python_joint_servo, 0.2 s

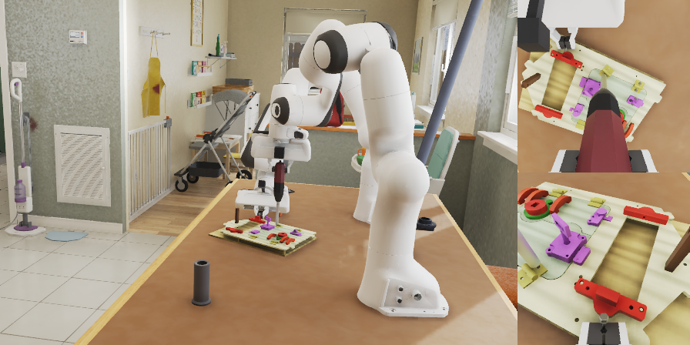R joints -21 34 32 137 84 43 16, 471 -144 38, 0 87 -50, 100 0 0, 2. L joints -6 14 60 125 -16 48 -27, 400 -73 231, 0 -1 -100, -100 0 0, 34. Camera 208 1623 590, 15 -96 -22, -99 -16 4
right.servo_j([-0.364, 0.598, 0.552, 2.398, 1.468, 0.746, 0.275])
right.gripper.move(0.002)
left.servo_j([-0.110, 0.252, 1.039, 2.179, -0.288, 0.844, -0.463])
left.gripper.move(0.034)

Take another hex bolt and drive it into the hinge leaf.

right.servo_j([-0.362, 0.606, 0.551, 2.394, 1.470, 0.740, 0.271])
right.gripper.move(0.000)
left.servo_j([-0.104, 0.258, 1.033, 2.180, -0.299, 0.848, -0.455])
left.gripper.move(0.000)
